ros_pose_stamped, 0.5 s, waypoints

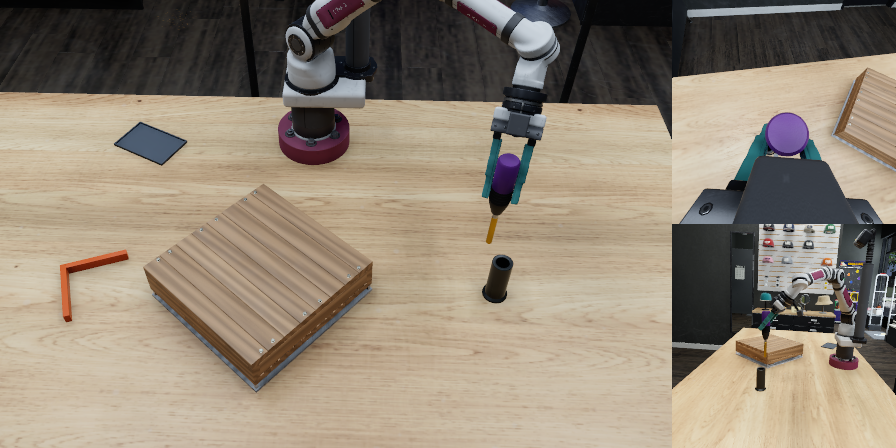R 438 350 277, 58 -17 -79, -26 -96 1, 36. Camera 1241 123 1080, -67 -4 -74, -5 100 -1
pose: {position: {x: 0.4385, y: 0.3505, z: 0.2766}, orientation: {x: 0.939, y: -0.125, z: 0.318, w: 0.046}}
gripper: {position: 0.0361}

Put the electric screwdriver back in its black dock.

pose: {position: {x: 0.4485, y: 0.3823, z: 0.2494}, orientation: {x: 0.943, y: -0.083, z: 0.322, w: 0.028}}
gripper: {position: 0.0009}
